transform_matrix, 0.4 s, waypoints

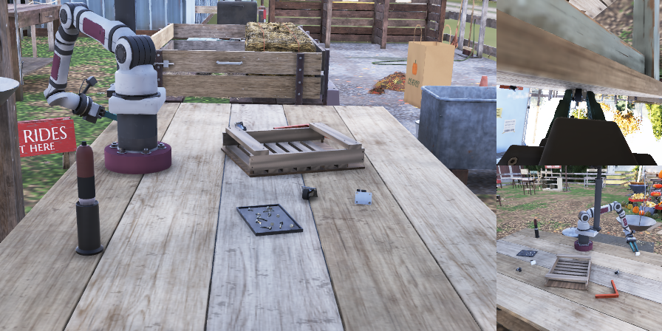R -114 444 16, 75 51 -42, -56 83 0, 23. Camera 271 -1607 475, 1 96 -28, 100 0 2
matrix: -0.346 -0.564 0.750 -0.114 -0.240 0.826 0.510 0.444 -0.907 -0.003 -0.421 0.016; gripper: 0.023

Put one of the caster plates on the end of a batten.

matrix: -0.347 -0.566 0.748 -0.112 -0.242 0.824 0.512 0.446 -0.906 -0.003 -0.423 0.014; gripper: 0.006
